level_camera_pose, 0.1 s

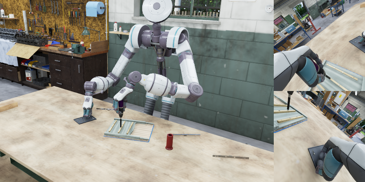R -357 847 1760, 0 100 0, -18 0 -98, 0, tips 24 44 133, 27 72 134, 9 54 90. L -96 686 1550, 2 100 4, 73 -4 69, 23, tips 22 -30 152, 34 -73 154, 5 -73 154. Base. Camera 1608, 1 33 94, 100 -3 0
R411712690500600500482500402000t500500500i500500500m500500500 L476672638502600504573496569023t500500500i500500500m500500500 B500500500

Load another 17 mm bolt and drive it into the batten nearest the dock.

Ri499502501 L476671638502600504573496569008t503463487i497513495m502519490
